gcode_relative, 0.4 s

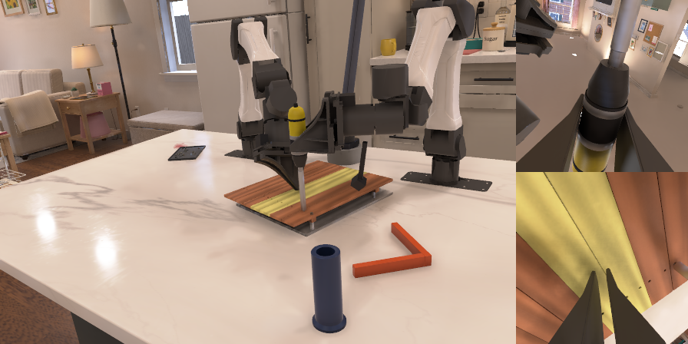R 346 65 56, 36 25 -90, 39 83 39, 9. L 432 127 178, 43 -90 0, 90 43 -1, 32. Camera 1110 585 411, -73 -60 -32, -61 79 -10

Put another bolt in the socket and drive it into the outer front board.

T1 G91 G1 X0.0 Y0.0 Z0.0 A0.0 B0.0 C0.0 S9.5
T2 G91 G1 X-0.3 Y0.0 Z-0.1 A0.0 B-0.1 C-0.1 S26.5
